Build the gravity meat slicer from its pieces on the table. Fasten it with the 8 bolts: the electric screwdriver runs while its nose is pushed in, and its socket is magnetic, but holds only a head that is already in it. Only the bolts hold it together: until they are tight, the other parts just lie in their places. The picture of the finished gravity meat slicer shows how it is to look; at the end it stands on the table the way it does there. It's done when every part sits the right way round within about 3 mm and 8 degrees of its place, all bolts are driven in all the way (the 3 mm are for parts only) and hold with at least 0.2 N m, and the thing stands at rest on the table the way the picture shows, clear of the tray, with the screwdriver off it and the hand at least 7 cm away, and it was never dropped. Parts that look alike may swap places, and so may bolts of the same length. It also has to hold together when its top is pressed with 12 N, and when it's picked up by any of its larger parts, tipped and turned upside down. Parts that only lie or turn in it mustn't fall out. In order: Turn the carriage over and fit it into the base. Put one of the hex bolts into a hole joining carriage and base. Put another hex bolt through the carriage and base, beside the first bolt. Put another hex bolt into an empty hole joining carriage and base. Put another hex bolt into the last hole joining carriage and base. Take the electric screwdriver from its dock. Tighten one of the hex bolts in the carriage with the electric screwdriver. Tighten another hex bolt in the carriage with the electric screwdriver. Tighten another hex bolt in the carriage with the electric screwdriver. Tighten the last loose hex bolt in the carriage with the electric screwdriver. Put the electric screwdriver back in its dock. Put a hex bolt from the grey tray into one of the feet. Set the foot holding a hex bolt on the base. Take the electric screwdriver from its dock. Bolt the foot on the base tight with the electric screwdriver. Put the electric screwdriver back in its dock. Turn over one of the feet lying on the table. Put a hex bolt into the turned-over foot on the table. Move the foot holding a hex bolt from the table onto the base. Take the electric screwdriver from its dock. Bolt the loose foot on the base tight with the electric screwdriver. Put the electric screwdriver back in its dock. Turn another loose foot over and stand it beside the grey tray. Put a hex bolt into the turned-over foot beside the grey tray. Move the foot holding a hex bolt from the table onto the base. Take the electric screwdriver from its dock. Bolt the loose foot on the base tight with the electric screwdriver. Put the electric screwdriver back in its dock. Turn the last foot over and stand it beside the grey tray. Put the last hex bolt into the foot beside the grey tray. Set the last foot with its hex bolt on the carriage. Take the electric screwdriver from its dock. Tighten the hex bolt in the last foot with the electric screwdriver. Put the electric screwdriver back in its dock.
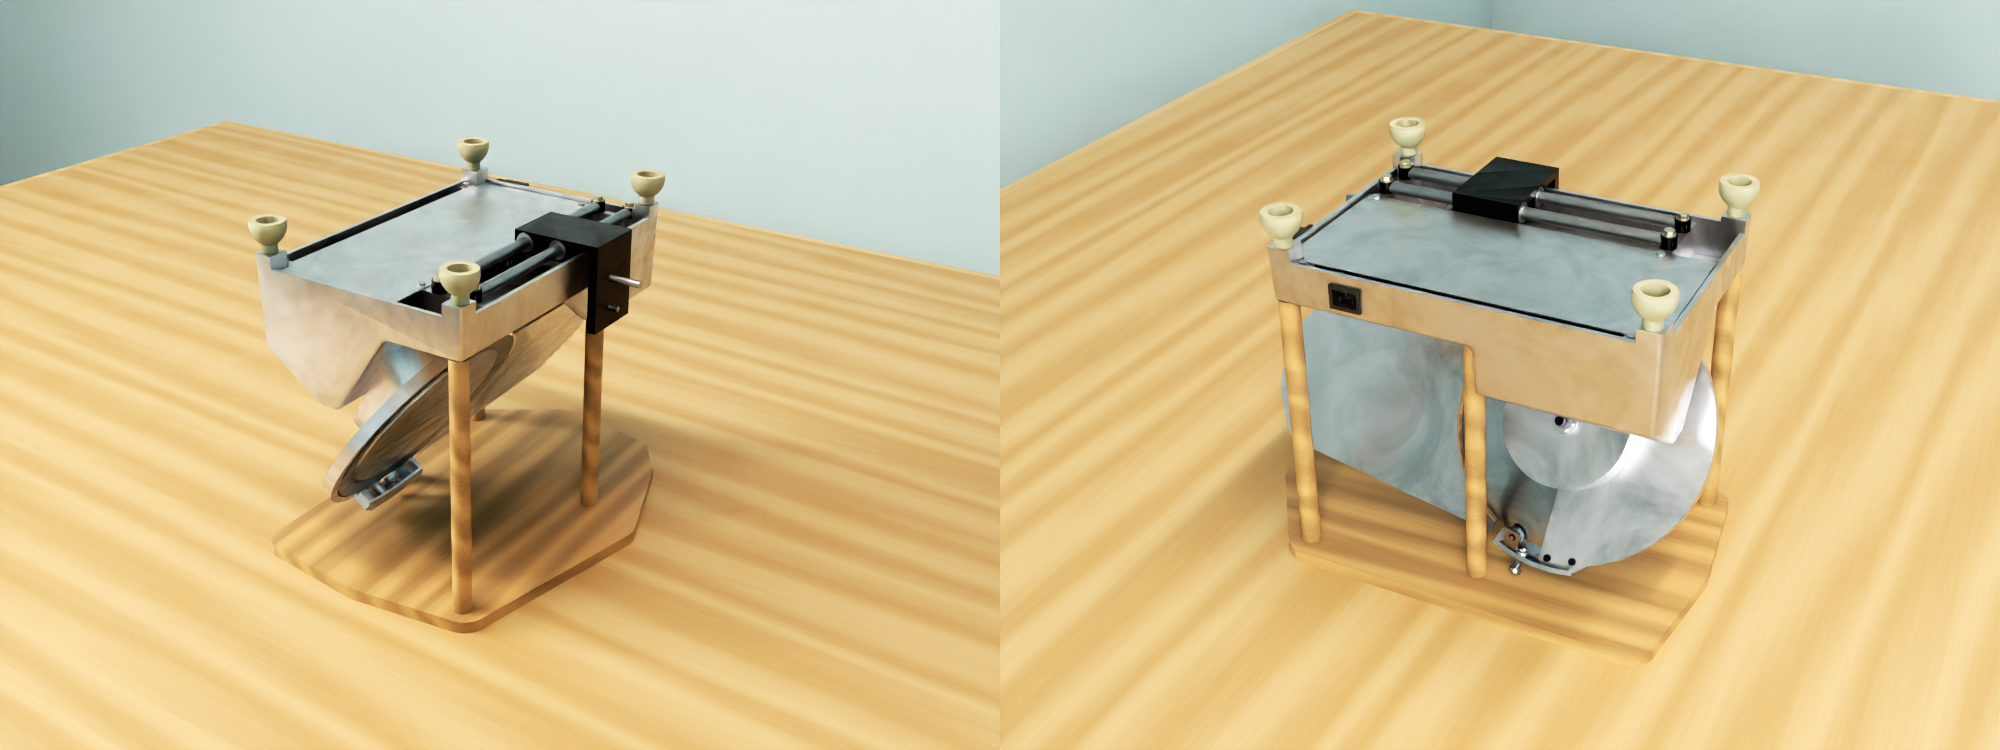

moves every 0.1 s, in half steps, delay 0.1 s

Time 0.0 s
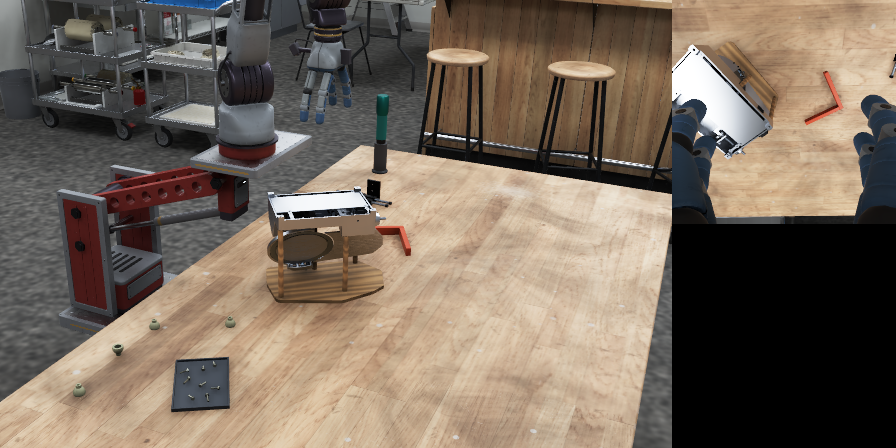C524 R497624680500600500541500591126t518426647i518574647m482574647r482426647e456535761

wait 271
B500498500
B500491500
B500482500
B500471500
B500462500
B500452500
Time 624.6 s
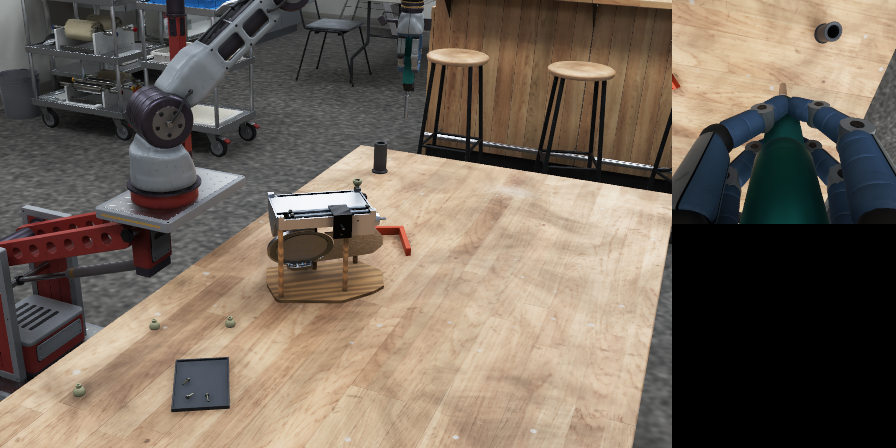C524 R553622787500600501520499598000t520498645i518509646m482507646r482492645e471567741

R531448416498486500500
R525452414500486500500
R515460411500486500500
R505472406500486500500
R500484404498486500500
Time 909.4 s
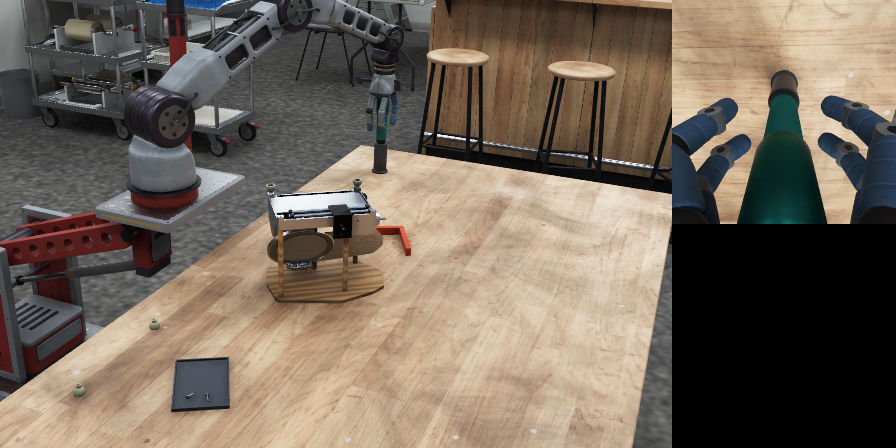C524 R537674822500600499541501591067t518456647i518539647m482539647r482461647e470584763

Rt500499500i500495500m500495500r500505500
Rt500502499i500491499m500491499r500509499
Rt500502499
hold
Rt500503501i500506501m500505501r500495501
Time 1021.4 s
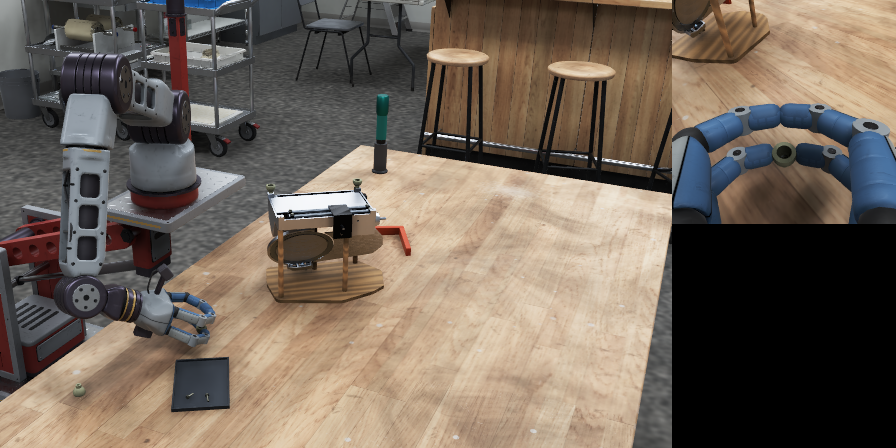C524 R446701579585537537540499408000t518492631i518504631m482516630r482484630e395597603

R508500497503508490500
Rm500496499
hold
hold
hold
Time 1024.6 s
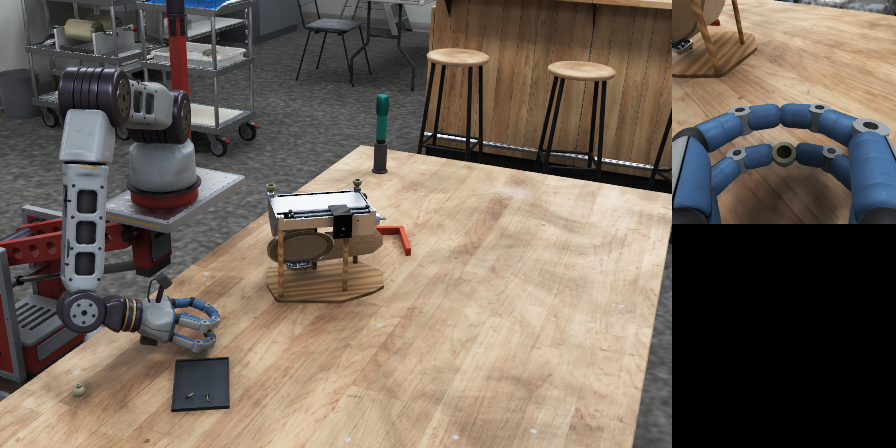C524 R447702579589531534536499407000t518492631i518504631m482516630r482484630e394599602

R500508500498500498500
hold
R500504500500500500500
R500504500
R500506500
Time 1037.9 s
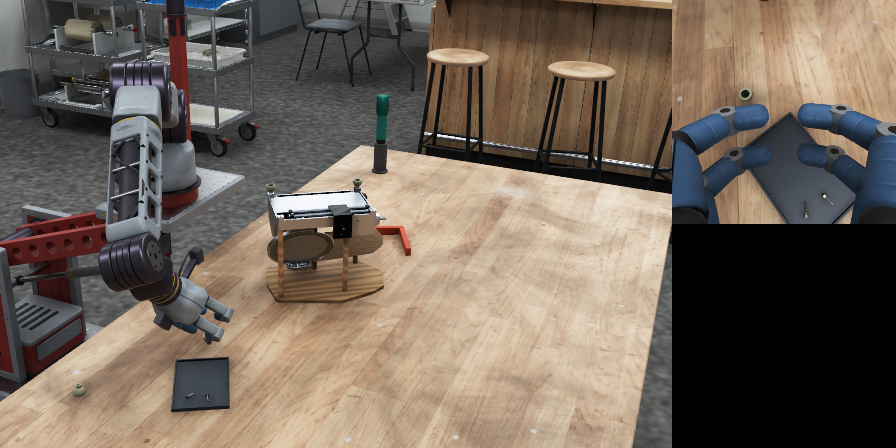C524 R447688554530577556589499454021t518481631i518518630m482518630r482482630e414597604

R508518452463452513500
R507526458461452509500
R507534464461452507500
R504542470463454505500
R502544476468460501500
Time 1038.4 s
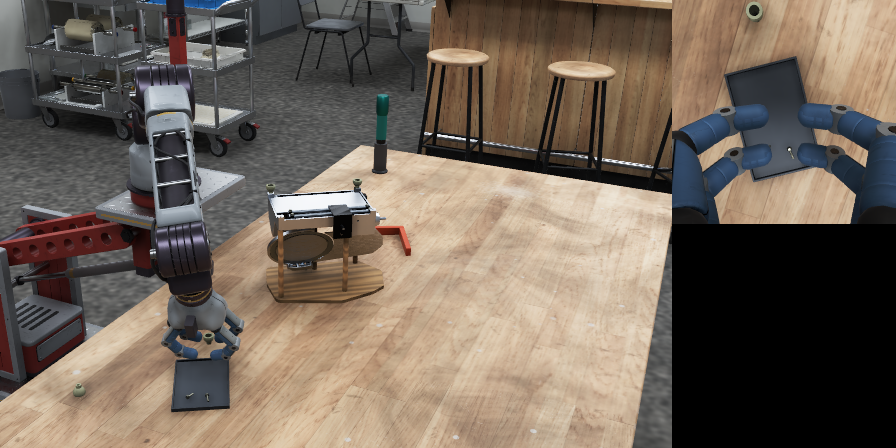C524 R449694543503594534600499495021t518481631i518518630m482518630r482482630e424598605

R501540482472466500500
R501530488478476500500
R501520492486484501500
R498508496492492499500
hold
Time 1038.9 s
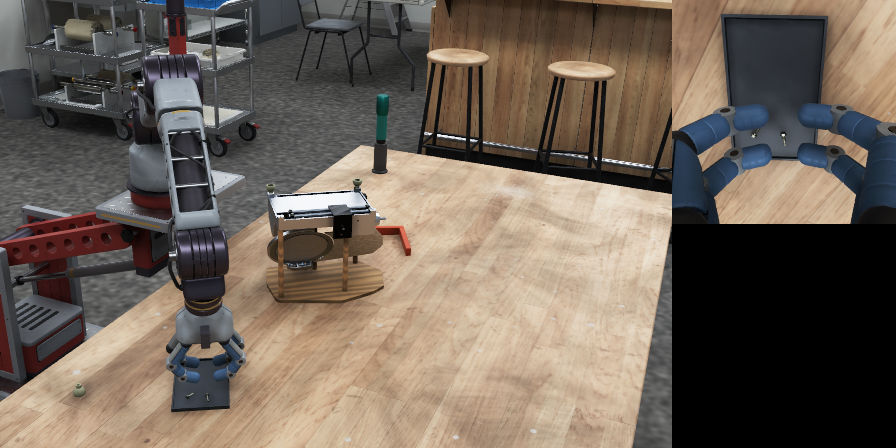C524 R449702538496599516598501519021t518481631i518518630m482519630r482482630e428594608

hold
hold
R500500500
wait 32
Rt500502500i500499500m500499500r500501500
R500504500t500505500i500496500m500496500r500504500
R500510500500496500500t500505500m500495500
R498518500500492500500t500504500i500496500r500505500
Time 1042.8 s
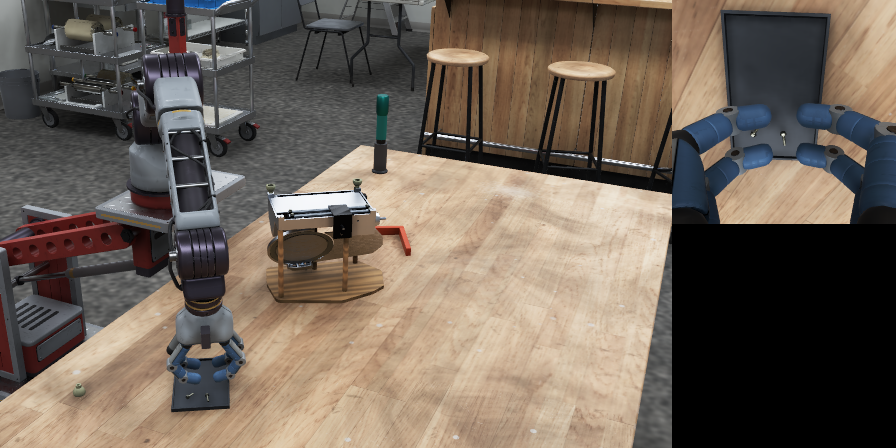C524 R449702538497599515598500519016t518484631i518517630m482517630r482483630e428594608

R496522500500490500500t500500499i500499500m500499500r500501500
R496524500500490500500t500501498i500496498m500497498r500504498
R498524500500492500500m500497498
R500520500500494500500t500502500
R500514500i500498500m500498500
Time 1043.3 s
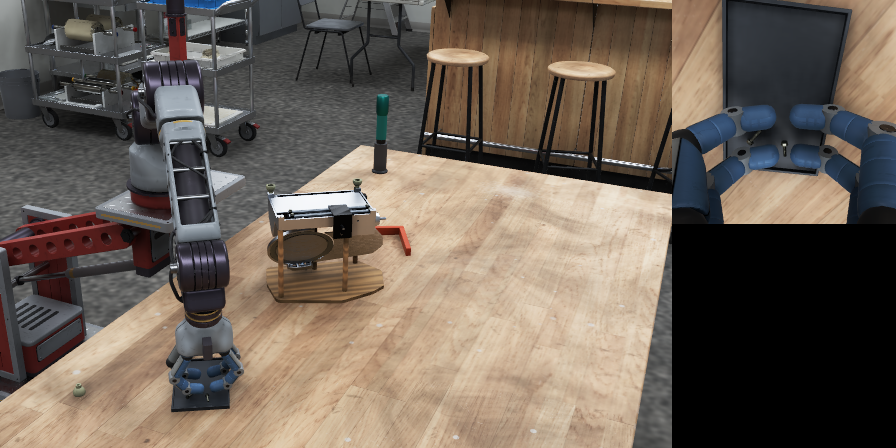C524 R448708538495599515596500526009t518487629i518512629m482512629r482488629e428597607

R500508500m500498500r500501500
R500506500t500501500i500498500m500498500r500502500
Rt500499501i500502502m500502502r500499502
Rr500498502
Rt500499501
hold
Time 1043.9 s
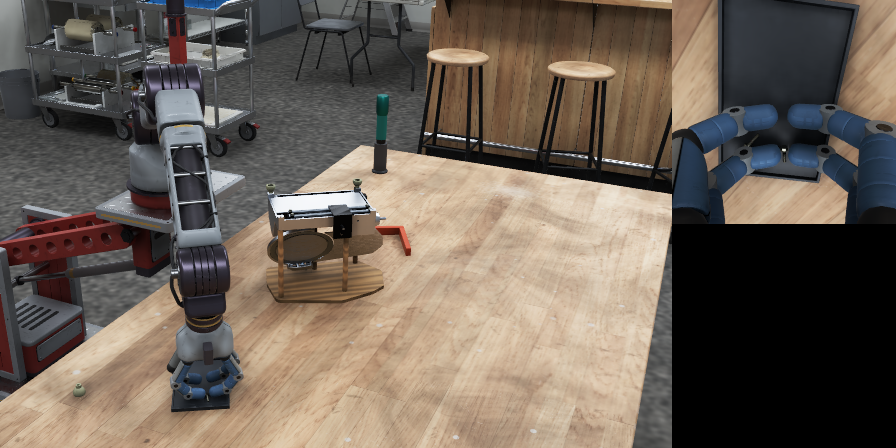C524 R448710538495599515596500527009t518487631i518513631m482513631r482488630e428598606

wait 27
R500500502
hold
hold
hold
hold
hold
hold
hold
hold
hold
hold
hold
hold
hold
Rt500503500i500498500m500498500r500502500
Rt500506500i500495500m500495500r500505500
hold
Rt500504500i500495500m500495500r500505500
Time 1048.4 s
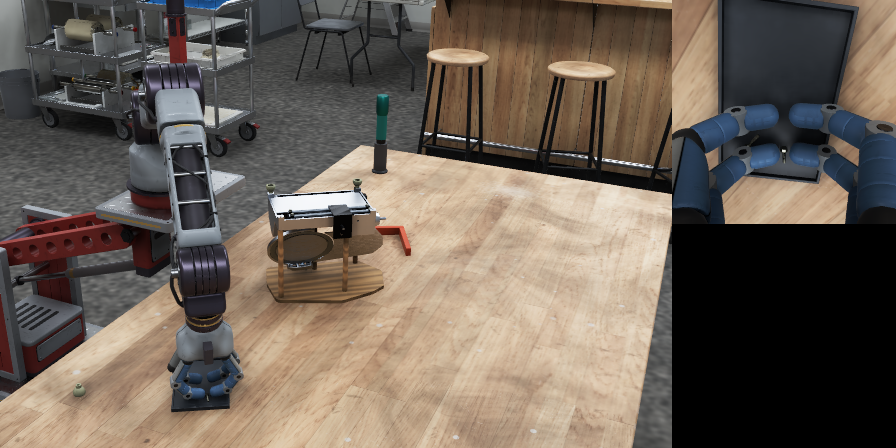C524 R448710539495599515596500527003t518491631i518510631m482510631r482490630e428598606

Rt500504500i500495500m500498500r500500501
Rt500500499i500498498m500497498r500503498
Rt500502497i500495496m500494496r500506496
Rm500493496r500507496
Rt500503497i500495496m500492495r500508495
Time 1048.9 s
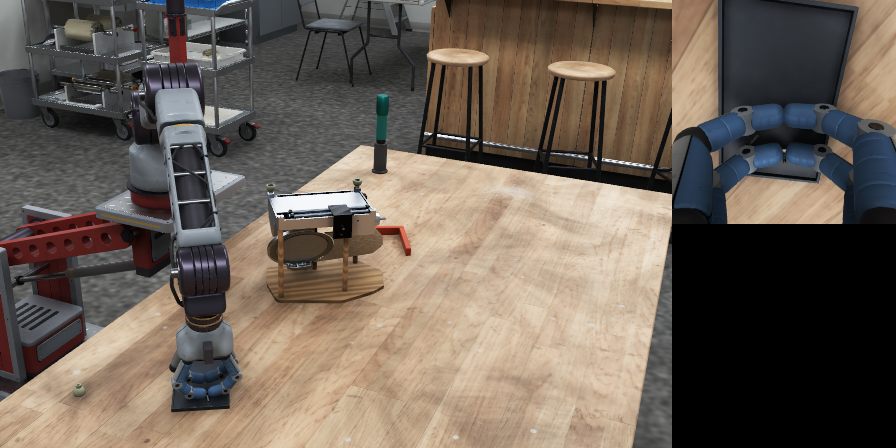C524 R448710539495599515596500527000t518493630i518507630m482509631r482491631e428598606

Rt500503498i500494497r500509495
Ri500494496m500491494r500509494
Rt500504498i500493496m500490494r500510494
Ri500493496
Rr500511494
hold
R500494500
R500488500
R500476500
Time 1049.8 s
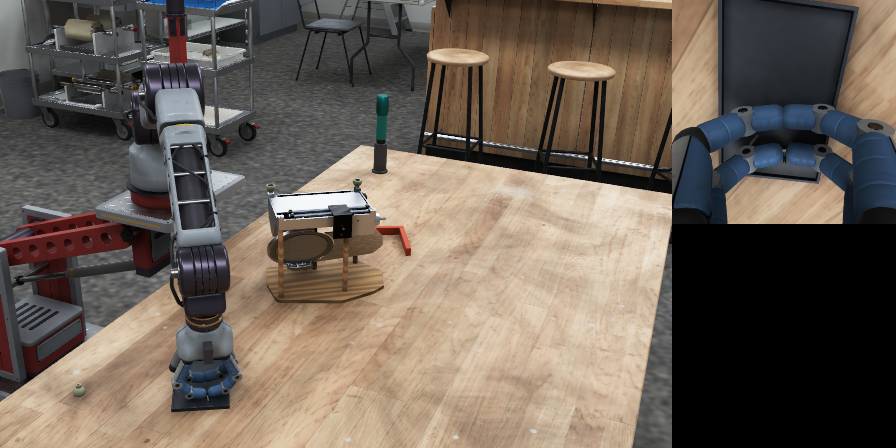C524 R448709539495599515596500527000t518494629i518506629m482509631r482491631e428597606

R502472500
R500474500
R500484500
hold
hold
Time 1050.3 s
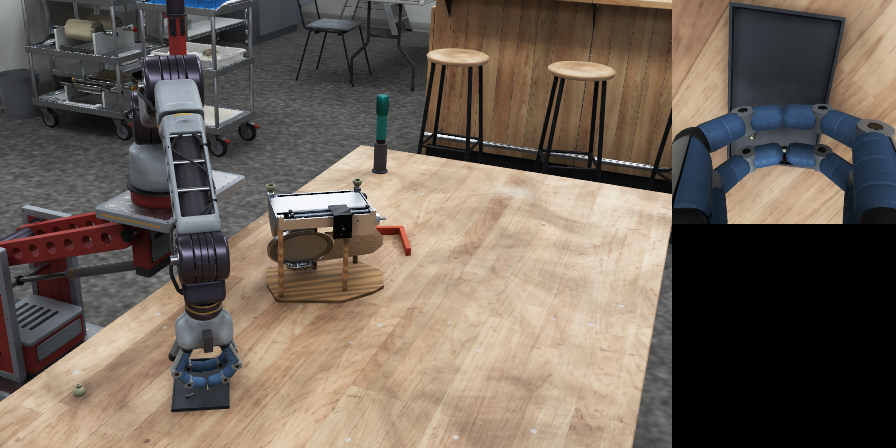C524 R448704539495599515596500527000t518494629i518506629m482509631r482491631e428594608

hold
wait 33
R500500500502500500500
R500498502504502500500
R500498504506506500500
R499496508510512501500
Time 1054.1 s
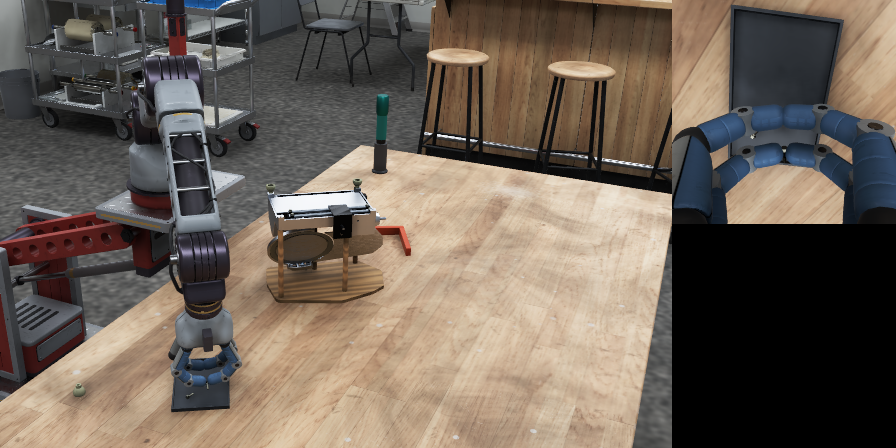C524 R448703539495599516596500527000t518494629i518506629m482509631r482491631e428595607

R499498514514518503500
R498496520520522504500
R498496522522526504500
R498496522526528502500
R498496524526528500500
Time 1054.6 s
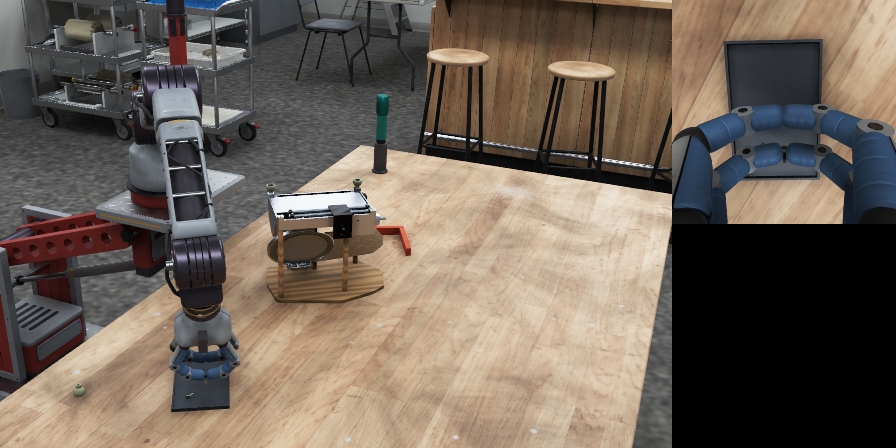C524 R448702544497595531600500508000t518494629i518506629m482509631r482491631e427601605

R498496524526528498500
R496494526526528498500
R496494524526530498500
R496494524526530496500
R496496524525528494500
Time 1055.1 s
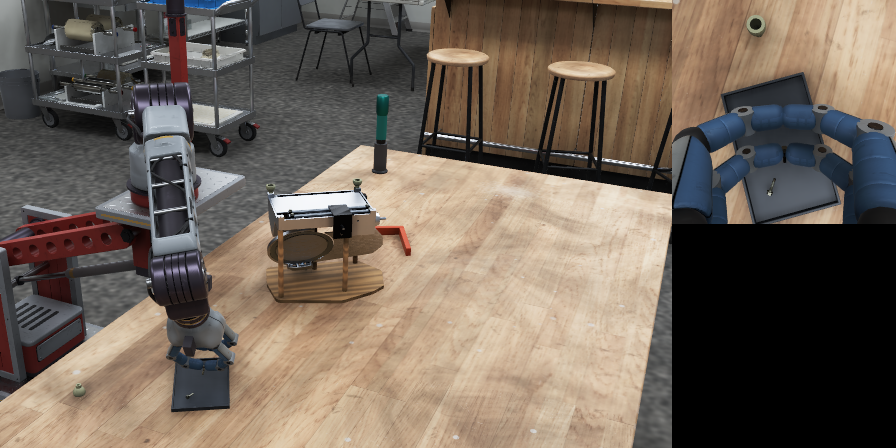C524 R447700550509585551599500483000t518494629i518506629m482509631r482491631e422608601

R494496526525528492500
R494496526525528492500
R494496526525530490500
R494496526525530488500
R494494526523530488500
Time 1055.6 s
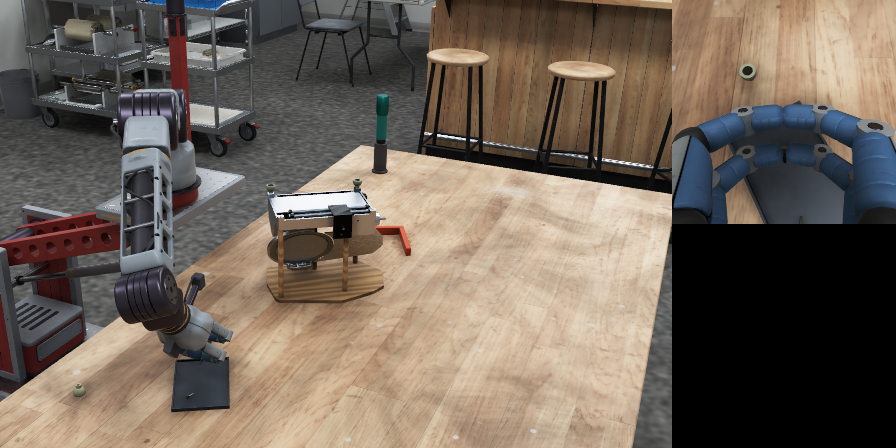C524 R447699556526573563592500461000t518494629i518506629m482509631r482491631e417610600

R494494528523528488500
R496494528521528486500
R496496528521528484500
R496494528519530483500
R496494528519530483500
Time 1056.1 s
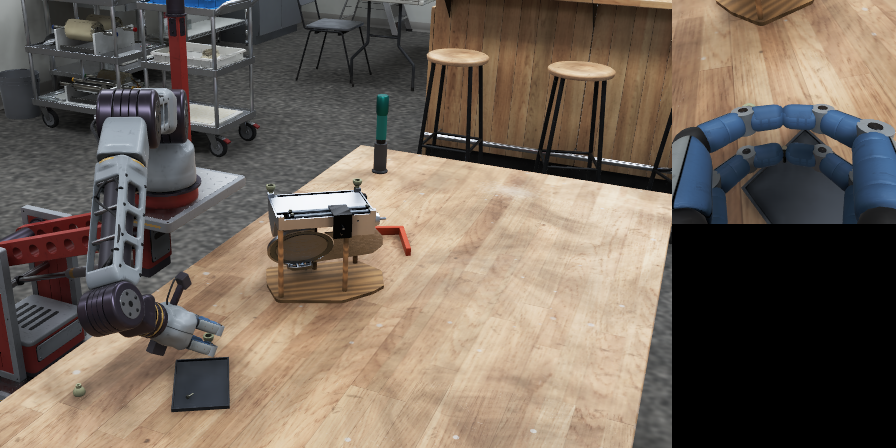C524 R446697564553554565578499437000t518494629i518506629m482509631r482491631e407607599

R496494528520528481500
R496498528518528481500
R494496528516528479500
R494496530516530479500
R496496530516528479500
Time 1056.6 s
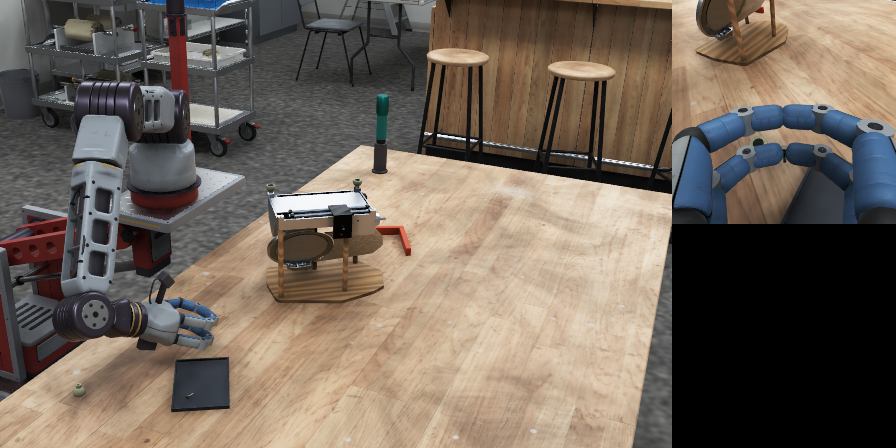C524 R446695570574536557562499421000t518494629i518506629m482509631r482491631e400605600

R496496528514528479500
R496496526512526479500
R496496524510522481500
R499496518507518485500
R499498512505512490500
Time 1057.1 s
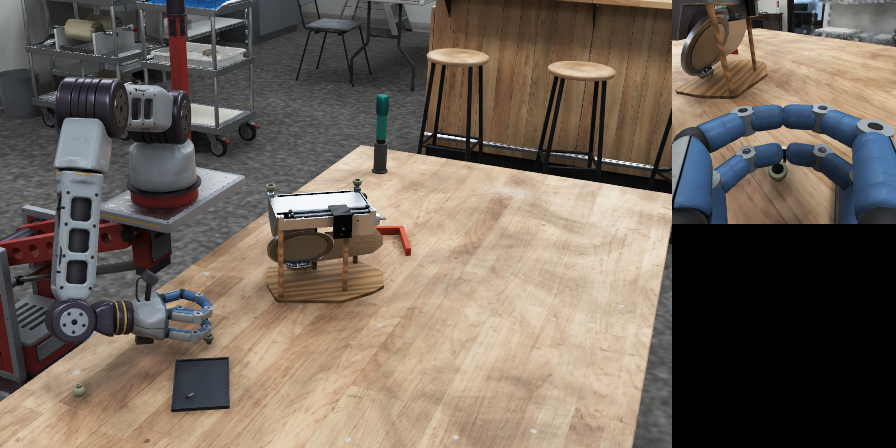C524 R445694576590516541542500409000t518494629i518506629m482509631r482491631e393604600

R499500508502508494500
hold
hold
hold
hold
hold
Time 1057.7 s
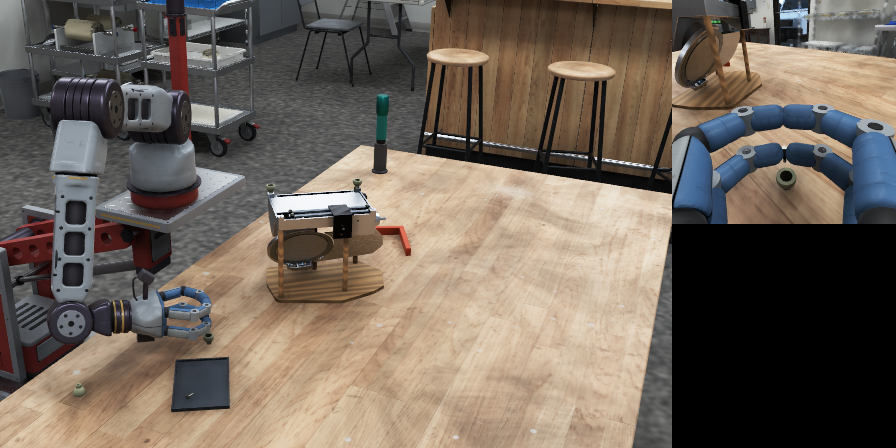C524 R445693578593510535536500407000t518494629i518506629m482509631r482491631e391604601

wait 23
R500504500
R500508500
R500516500
R502520500
R502520500
R500516500
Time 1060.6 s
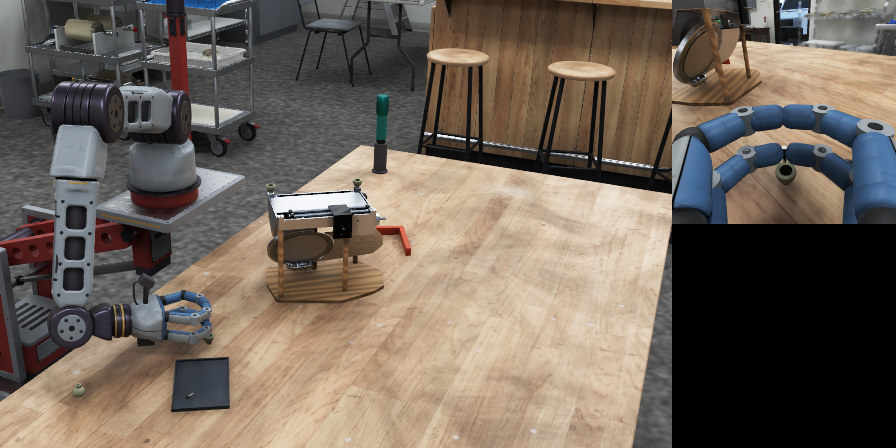C524 R445696578593510535536500407000t518494629i518506629m482509631r482491631e391606600

R500512498
R500508500
R500504500
hold
hold
